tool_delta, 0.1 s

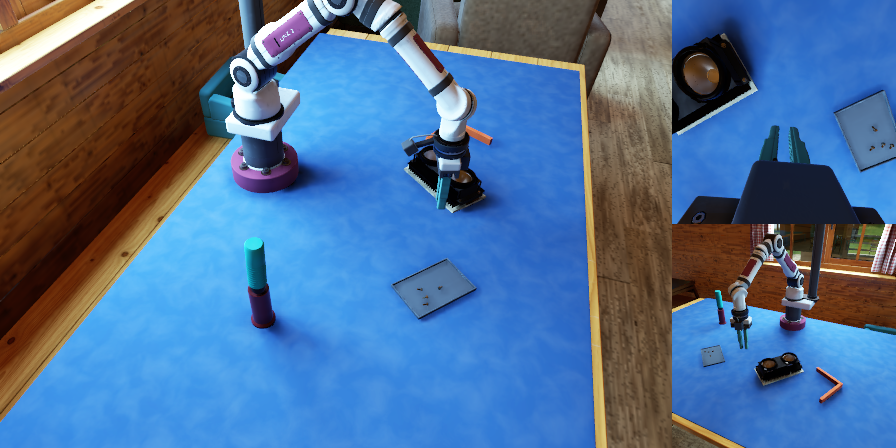R 232 723 800, 4 100 3, -5 3 -100, 12. Camera 814, 0 71 71, 100 0 0

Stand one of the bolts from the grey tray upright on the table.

R497554508500501472500
